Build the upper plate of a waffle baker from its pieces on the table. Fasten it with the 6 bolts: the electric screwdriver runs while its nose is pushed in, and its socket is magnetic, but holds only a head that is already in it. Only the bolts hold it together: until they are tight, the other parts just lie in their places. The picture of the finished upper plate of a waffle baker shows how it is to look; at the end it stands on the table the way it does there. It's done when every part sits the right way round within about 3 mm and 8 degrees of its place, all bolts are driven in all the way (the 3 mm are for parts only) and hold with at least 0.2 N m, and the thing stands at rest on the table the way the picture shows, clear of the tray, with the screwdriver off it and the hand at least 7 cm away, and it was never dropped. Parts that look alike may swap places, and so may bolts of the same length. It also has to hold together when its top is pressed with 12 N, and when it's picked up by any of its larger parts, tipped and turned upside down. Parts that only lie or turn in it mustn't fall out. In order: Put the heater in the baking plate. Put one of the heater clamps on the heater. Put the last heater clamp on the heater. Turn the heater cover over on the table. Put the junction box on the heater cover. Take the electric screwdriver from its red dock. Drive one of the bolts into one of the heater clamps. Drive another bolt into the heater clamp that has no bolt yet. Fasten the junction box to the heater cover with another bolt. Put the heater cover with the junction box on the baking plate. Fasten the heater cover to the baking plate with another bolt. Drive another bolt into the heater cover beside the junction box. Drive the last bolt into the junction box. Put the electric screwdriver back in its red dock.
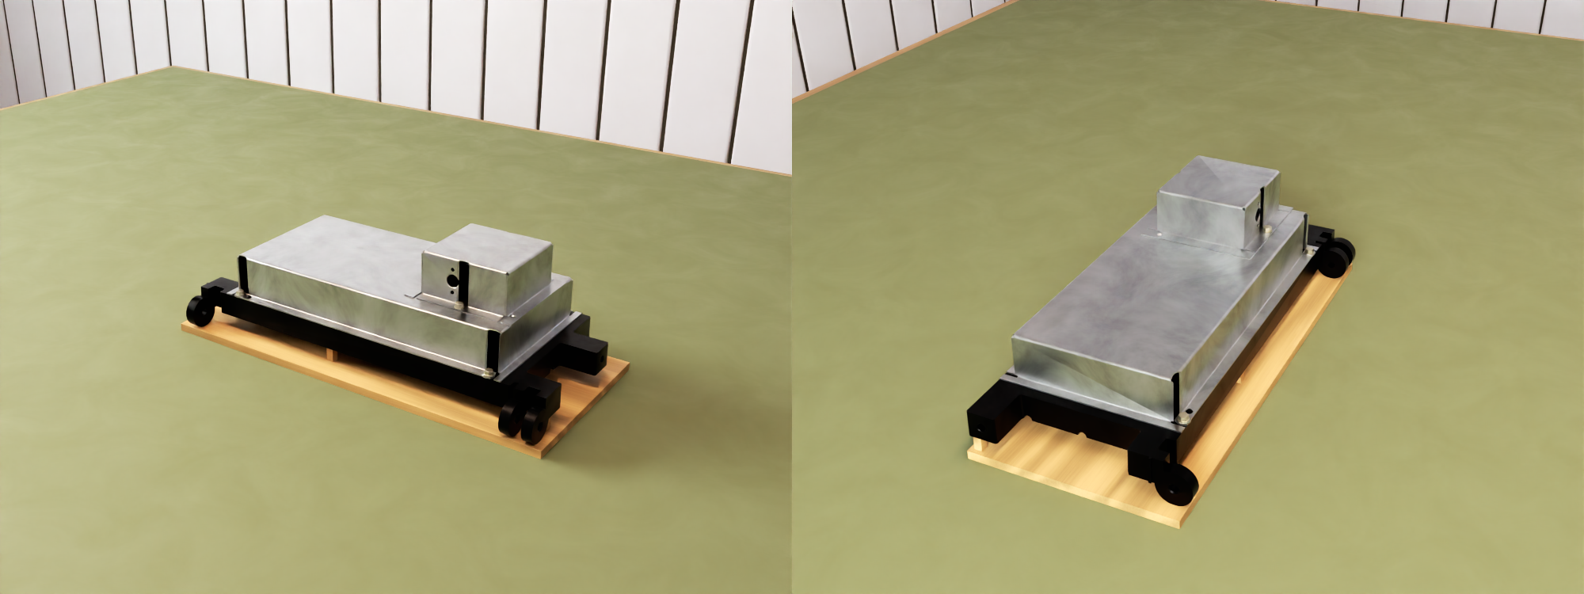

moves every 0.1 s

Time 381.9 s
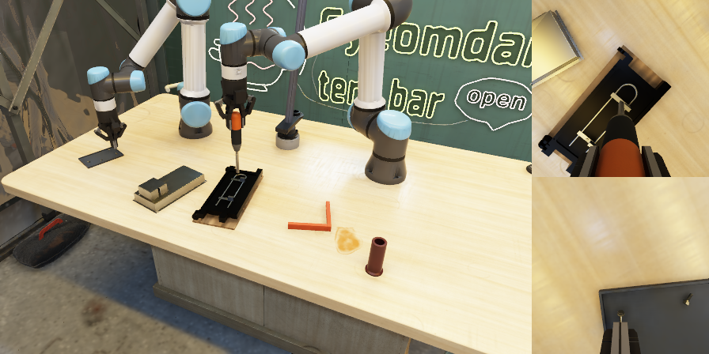C533 R346694607500600500420500440000 L473642547498600501591501542035

R501512500500500501500
R501508500
hold
R500501500
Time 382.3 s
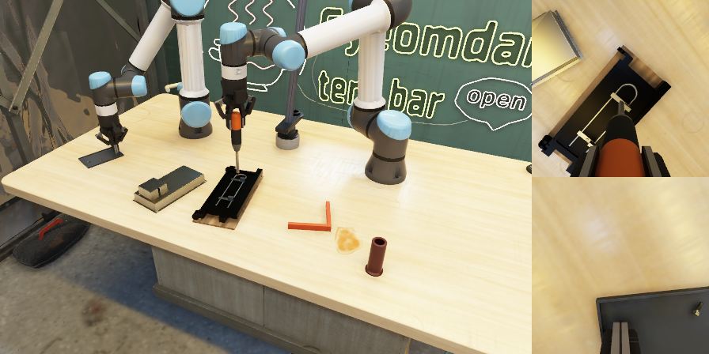C533 R346697607499600500420500440000 L473642547499600501591501542035

hold
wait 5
R500501500
hold
R500501500
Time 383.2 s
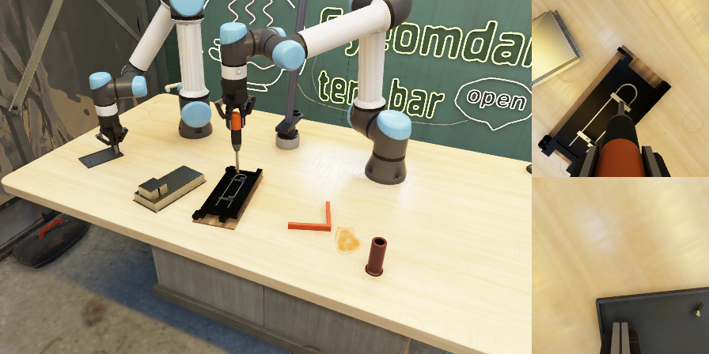C533 R346698607499600500420499440000 L473642547499600501591501542035

R500501498
R500501496
R500501494
R501501493
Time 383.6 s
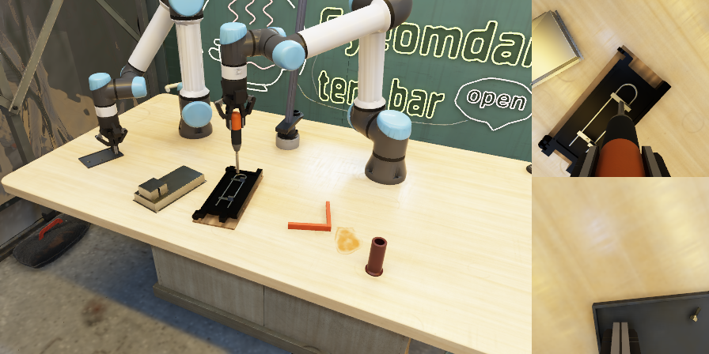C533 R346698605499600500420500440000 L473642547499600501591501542035

R501501492
R501501493
R501501496
hold
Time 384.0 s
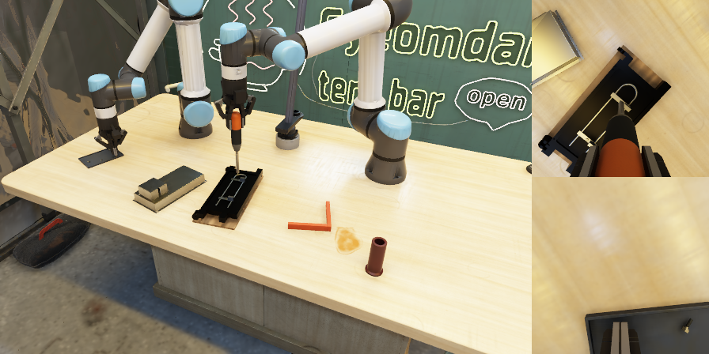C533 R347698603499600500420500440000 L473642547499600501591501542035

hold
hold
hold
hold
hold
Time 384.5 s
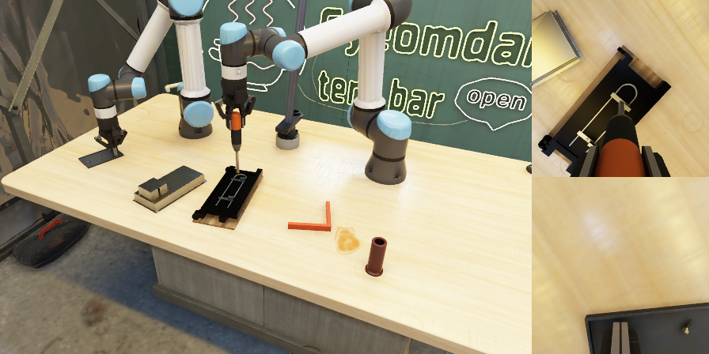C533 R347698603499600500420499440000 L473642547499600501591501542035

hold
hold
hold
hold
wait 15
